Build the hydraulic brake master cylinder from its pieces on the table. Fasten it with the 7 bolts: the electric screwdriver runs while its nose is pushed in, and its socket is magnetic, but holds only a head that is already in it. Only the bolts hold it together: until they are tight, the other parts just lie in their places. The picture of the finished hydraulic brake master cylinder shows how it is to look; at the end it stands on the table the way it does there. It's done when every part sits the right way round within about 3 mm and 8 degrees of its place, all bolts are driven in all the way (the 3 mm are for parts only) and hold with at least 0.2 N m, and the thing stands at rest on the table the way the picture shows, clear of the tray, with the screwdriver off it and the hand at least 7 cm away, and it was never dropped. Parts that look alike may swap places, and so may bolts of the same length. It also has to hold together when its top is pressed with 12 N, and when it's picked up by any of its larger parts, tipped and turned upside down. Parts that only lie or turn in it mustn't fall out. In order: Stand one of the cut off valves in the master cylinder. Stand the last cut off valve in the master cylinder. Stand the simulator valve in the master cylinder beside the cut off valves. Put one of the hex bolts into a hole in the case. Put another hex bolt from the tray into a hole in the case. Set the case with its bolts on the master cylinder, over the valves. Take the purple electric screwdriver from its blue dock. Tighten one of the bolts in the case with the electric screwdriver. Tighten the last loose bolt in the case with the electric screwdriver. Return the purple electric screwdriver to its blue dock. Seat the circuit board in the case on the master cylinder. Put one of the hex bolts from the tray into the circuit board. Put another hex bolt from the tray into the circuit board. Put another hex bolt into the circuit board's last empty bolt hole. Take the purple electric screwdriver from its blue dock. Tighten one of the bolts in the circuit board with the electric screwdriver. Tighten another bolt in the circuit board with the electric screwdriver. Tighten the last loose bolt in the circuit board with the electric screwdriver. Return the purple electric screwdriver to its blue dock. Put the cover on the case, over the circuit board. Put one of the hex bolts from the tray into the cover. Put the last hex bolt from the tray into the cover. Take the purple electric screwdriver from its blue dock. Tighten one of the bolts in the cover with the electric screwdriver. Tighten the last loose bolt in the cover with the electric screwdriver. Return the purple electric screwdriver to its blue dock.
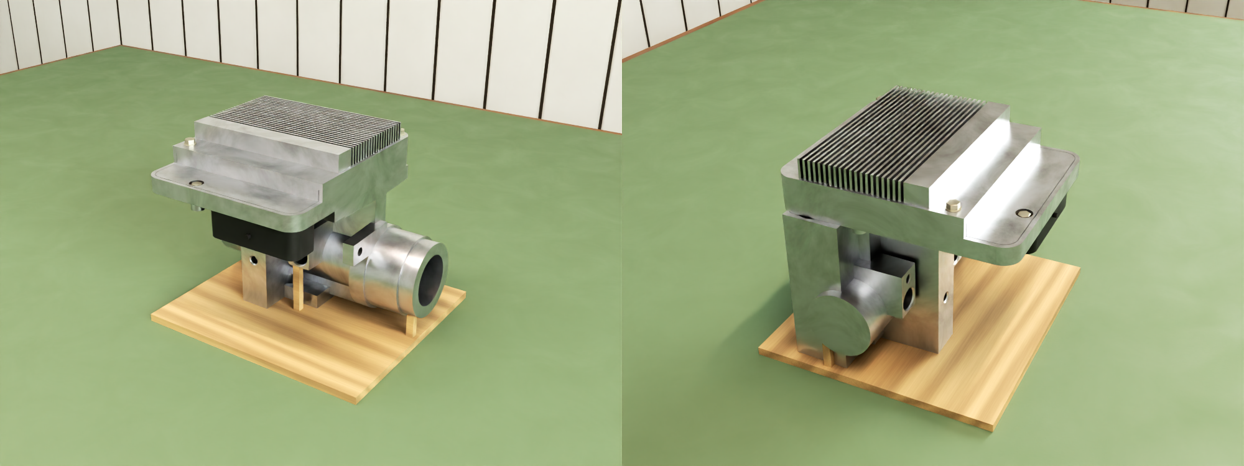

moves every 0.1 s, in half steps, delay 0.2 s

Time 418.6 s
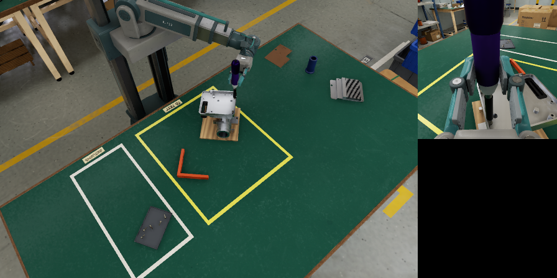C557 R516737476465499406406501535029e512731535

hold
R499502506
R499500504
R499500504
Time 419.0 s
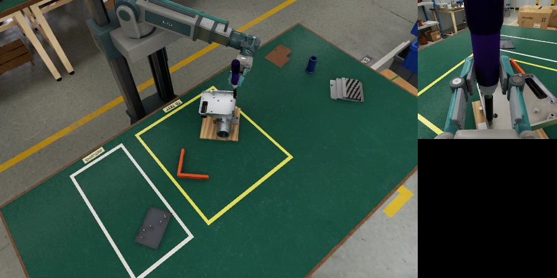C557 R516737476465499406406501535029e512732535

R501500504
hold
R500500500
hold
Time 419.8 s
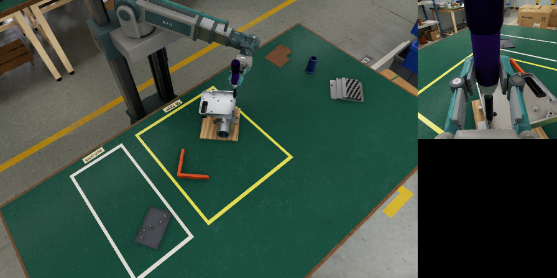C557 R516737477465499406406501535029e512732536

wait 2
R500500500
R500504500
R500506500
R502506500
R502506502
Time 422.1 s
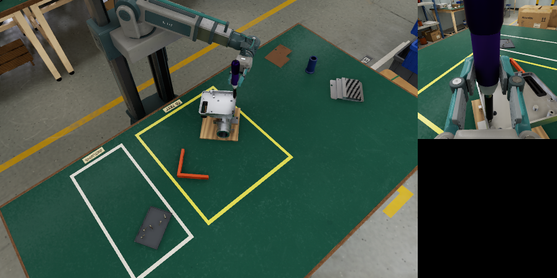C557 R516738477465498406406501535029e512733536

R500504498
hold
R502504498
hold
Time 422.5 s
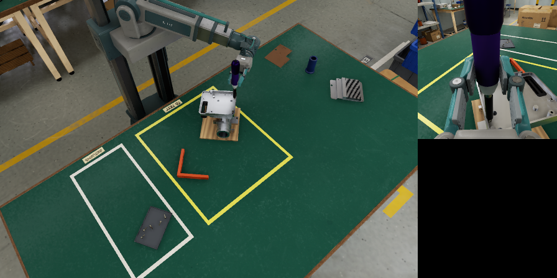C557 R516738477465498406406501535029e512733536

R502504500
hold
R502504502
R503506504
R501504504
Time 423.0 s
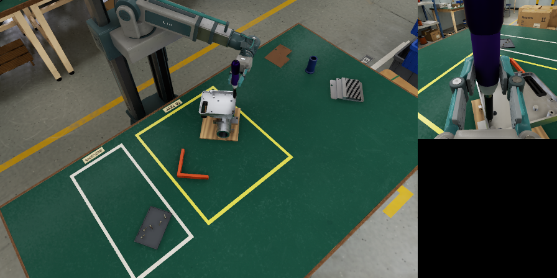C557 R516738477465498406406501535029e512733536

R498506502
hold
R496504499
hold
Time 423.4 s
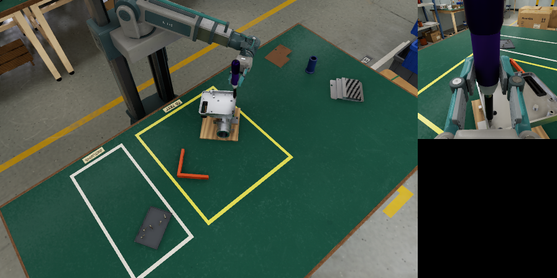C557 R516738477465498406406501535029e512733536

R497502496
R499504496
R501504494
R503504495
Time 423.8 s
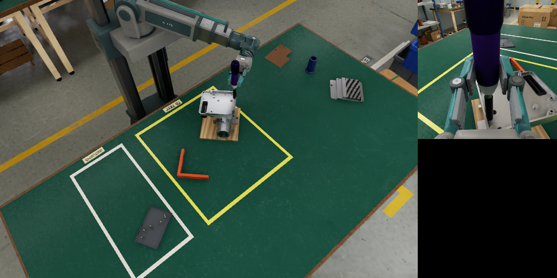C557 R516738477465499406406501535029e512733536

hold
R502502500
R502504502
R503504504
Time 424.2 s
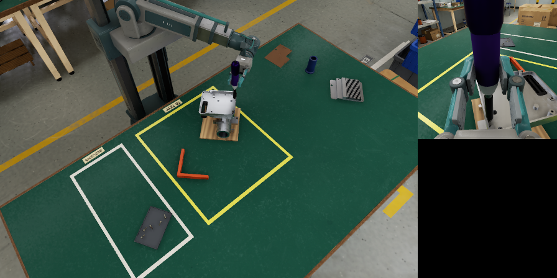C557 R516739477465499406406501535029e512733536

hold
R500504502
R500504500
hold
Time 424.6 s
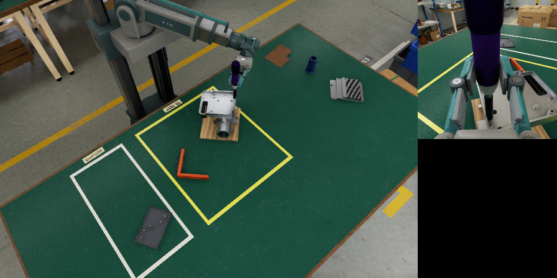C557 R516739477465498406406501535029e512733536

hold
hold
hold
hold
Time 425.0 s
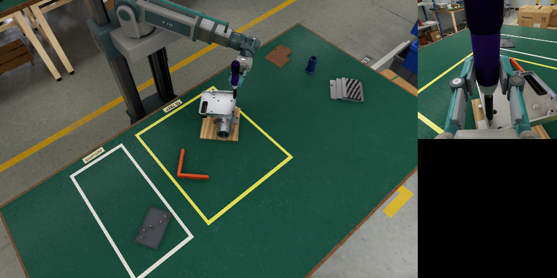C557 R516739477465498406406501535029e512733536

hold
hold
hold
hold
R500500500
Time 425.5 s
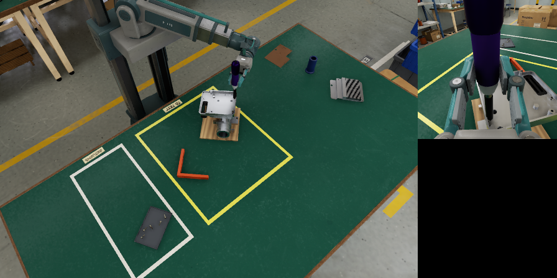C557 R516739477465498406406501535029e512733536

R500496500
R500490500
R500484500
R496476501
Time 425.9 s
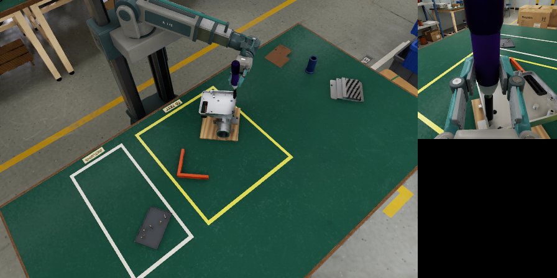C557 R516739477465498406406501535029e512733536

R493470504
R489478506
R486492511
R487502509
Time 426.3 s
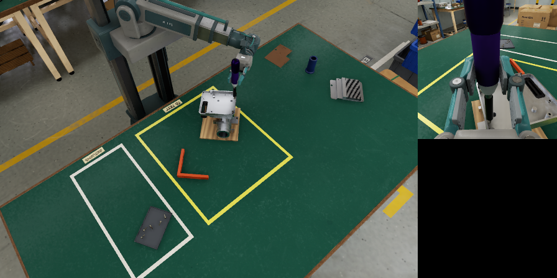C557 R516736477465499406406501535029e512730536

R491504506
R496502503
hold
hold
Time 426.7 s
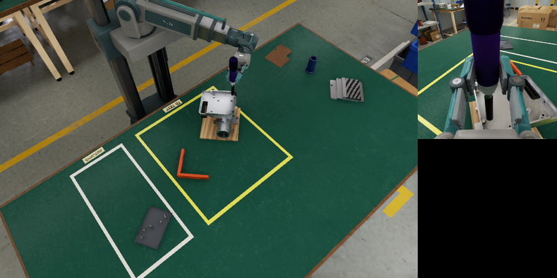C557 R514735478465499406406501535029e509730537

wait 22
R502500498
R504500497
R506500497
R507500495
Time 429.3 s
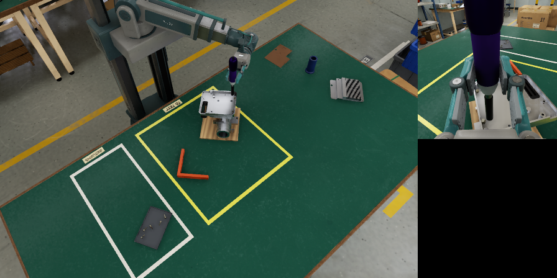C557 R514735479465499406406501535029e509730537

R511500492
R511504492
R509506494
R506510499
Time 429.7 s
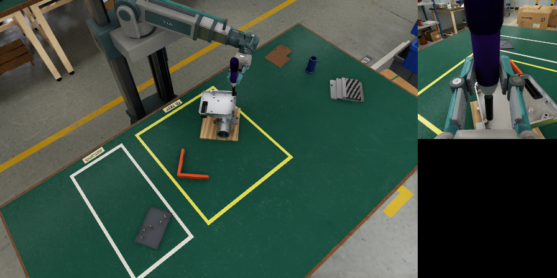C557 R515735478465499406406501535029e511730537

R502512500
R500512502
R498510500
R498506500
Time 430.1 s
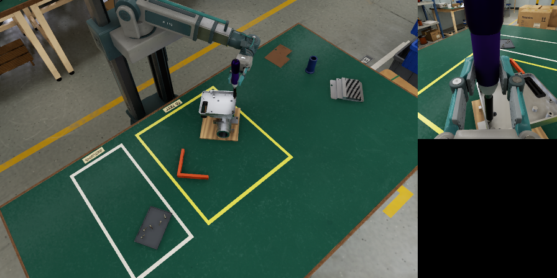C557 R516737477465499406406501535029e512731536

R500504500
R500504500
R500504500
R500504500
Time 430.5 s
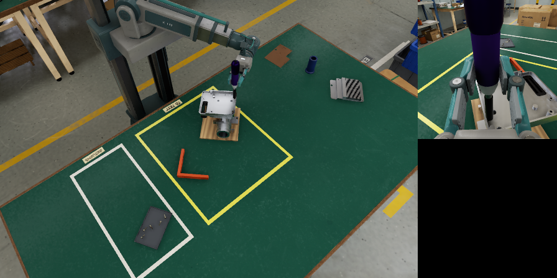C557 R516738477465499406406501535029e512733536

R500498500
hold
hold
hold
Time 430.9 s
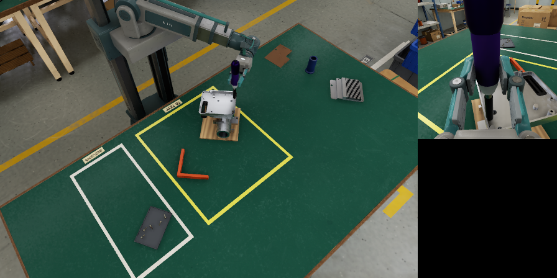C557 R516738477465499406406501535029e512733536

hold
hold
hold
R500500500
R500502498
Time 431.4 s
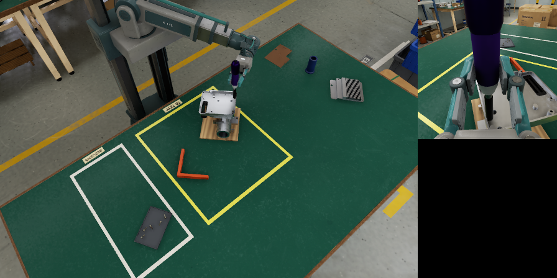C557 R516738477465499406406501535029e512733536

R499502496
R499502496
R499502494
hold
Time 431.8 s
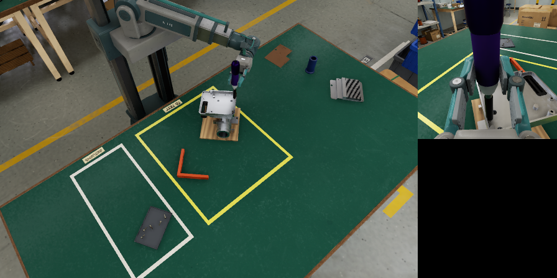C557 R516738477465499406406501535029e512733536

R499502494
hold
R500500498
R500500500
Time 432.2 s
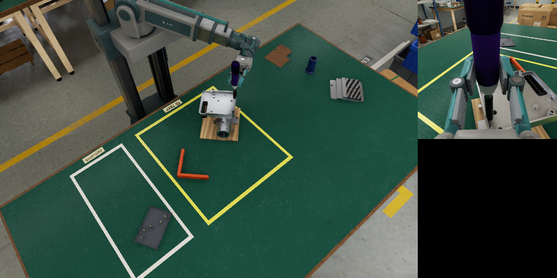C557 R516738477465500406406501535029e512733535

hold
R498502502
R498500502
R499500504
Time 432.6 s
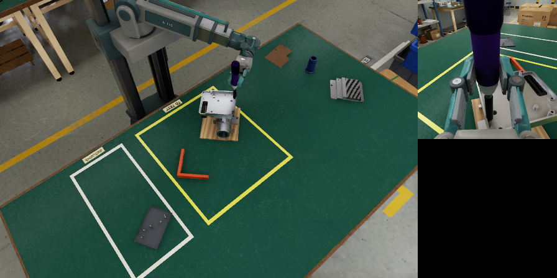C557 R516738477465499406406501535029e512733536

R499500504
hold
hold
R500502500
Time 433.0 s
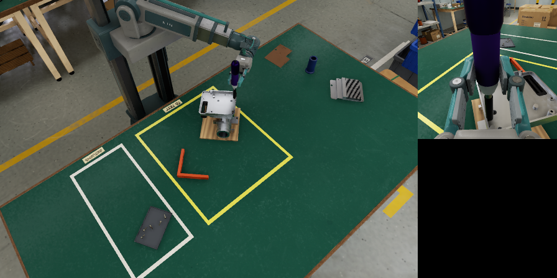C557 R516738477465499406406501535029e512733536

hold
hold
hold
hold
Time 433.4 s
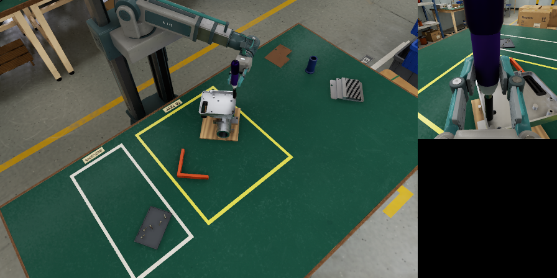C557 R516738477465498406406501535029e512733536

hold
hold
hold
R500502500
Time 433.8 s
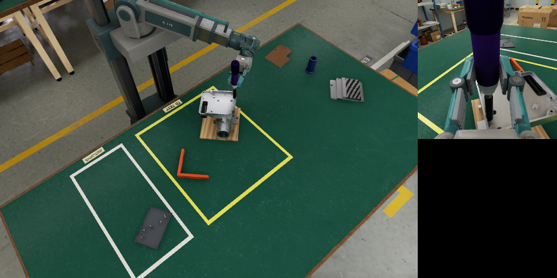C557 R516738477465498406406501535029e512733536

hold
R502504500
hold
R502504502
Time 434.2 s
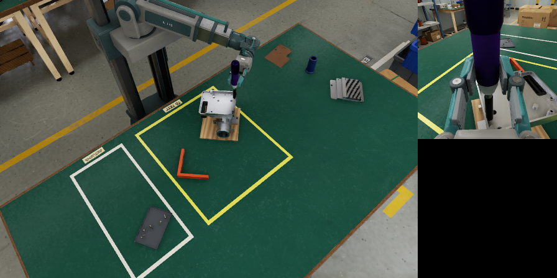C557 R516738477465498406406501535029e512733536

R500504502
R498504502
hold
R496502501
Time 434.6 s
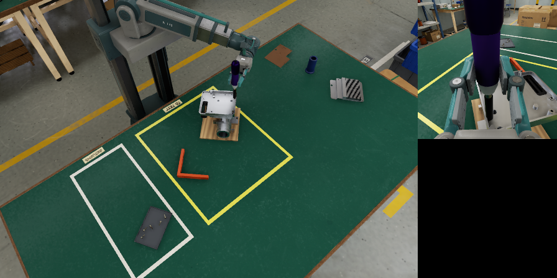C557 R516739477465498406406501535029e512733536

R498504498
hold
R500504498
hold
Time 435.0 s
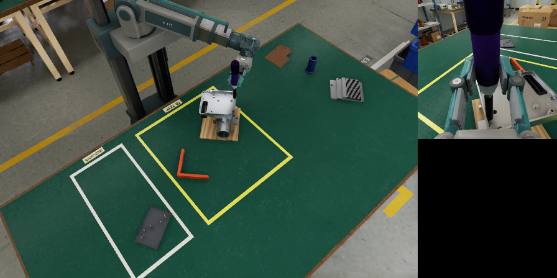C557 R516739477465498406406502535029e512733536

R500504500
hold
hold
hold
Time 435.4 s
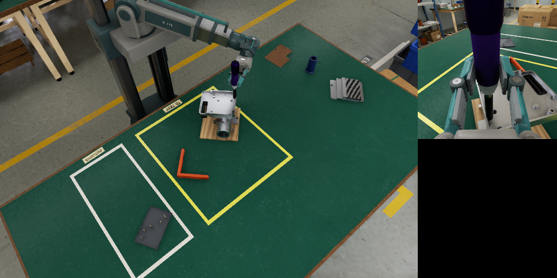C557 R516739477465499406406501535029e512733536

hold
hold
hold
hold
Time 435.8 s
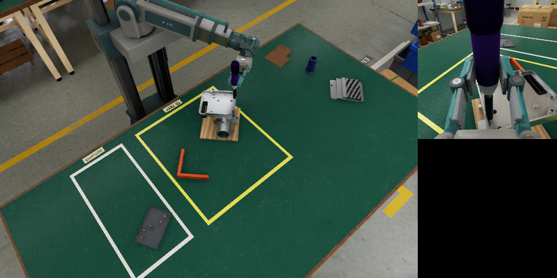C557 R516739477465498406406502535029e512733536

R500504498
hold
hold
R502504498
R502504500
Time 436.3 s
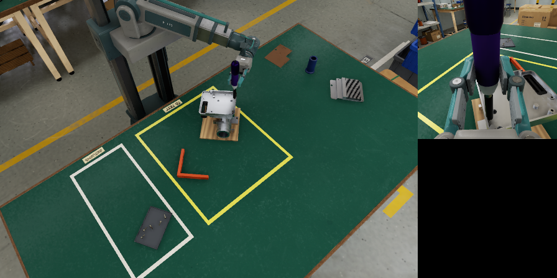C557 R516739477465499406406501535029e512733536

R502504502
R501504504
hold
R499504504
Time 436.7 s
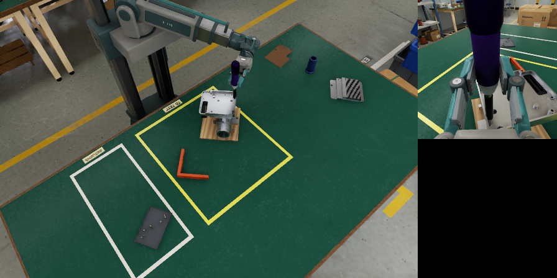C557 R516739477465499406406501535029e512733536

R496504503
hold
R496506499
R495504497
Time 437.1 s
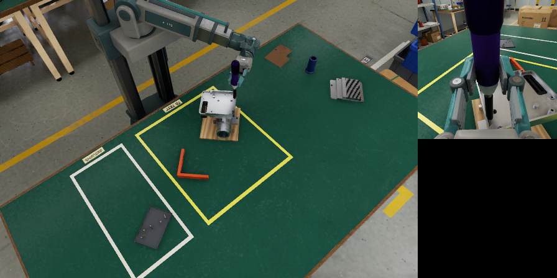C557 R516739478465498406406502535029e512734536

R497504494
R499504494
R501504496
R504506497
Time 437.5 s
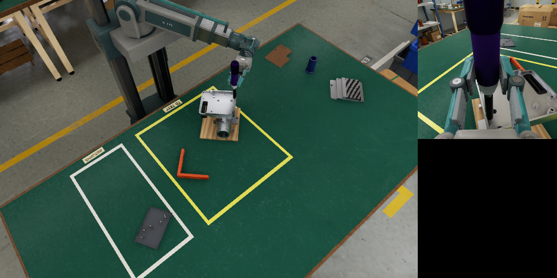C557 R515739477465499406406502535029e511733536

R504504499
hold
R502504502
R503502504
